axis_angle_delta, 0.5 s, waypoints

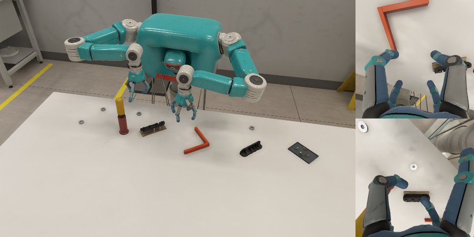R 309 -136 911, 0 0 -100, 0 100 0, 38, tips 0 -26 111, 96 0 108, 0 26 111, -96 0 109. L 375 121 879, 0 -1 -100, 97 -22 0, 86, tips 0 50 123, 50 0 123, 0 -49 123, -50 0 123. Base. Camera 1302 339 1649, -74 -20 -64, -27 96 2

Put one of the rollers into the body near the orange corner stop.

right position: -0.1 0.0 -11.4; rotation: 0.68 -0.73 0.03 0.2; gripper: 3.8; thumb: 0.0 0.0 0.0; index: 0.1 0.0 0.0; middle: 0.0 0.0 0.0; ring: 0.1 0.0 0.0
left position: -3.2 14.6 4.2; rotation: 0.01 0.01 -1.00 15.3; gripper: 8.6; thumb: 0.0 0.0 0.0; index: 0.0 0.0 0.0; middle: 0.0 0.0 0.0; ring: -0.1 0.0 0.0
